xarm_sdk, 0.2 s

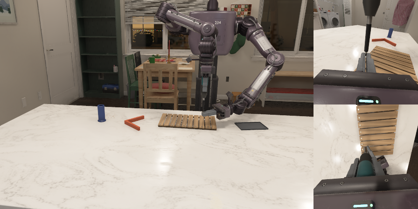R 527 -37 978, 0 0 -100, -100 -1 0, 33. L 523 -29 837, 42 -90 -10, -91 -42 0, 2. Base. Camera 1772 -85 1273, -94 -15 -30, -16 99 0
right.set_servo_cartesian([527.3, -36.7, 977.6, -179.9, -0.1, -89.7])
right.set_gripper_position(256)
left.set_servo_cartesian([522.7, -29.5, 837.2, 177.7, -84.2, -62.7])
left.set_gripper_position(18)
base.move(0.0, 0.0, 0.0)

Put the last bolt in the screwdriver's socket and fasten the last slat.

right.set_servo_cartesian([527.4, -37.1, 977.3, -180.0, -0.2, -89.7])
right.set_gripper_position(0)
left.set_servo_cartesian([522.8, -29.3, 838.0, 177.6, -84.4, -62.6])
left.set_gripper_position(40)
base.move(0.0, -0.2, 0.0)
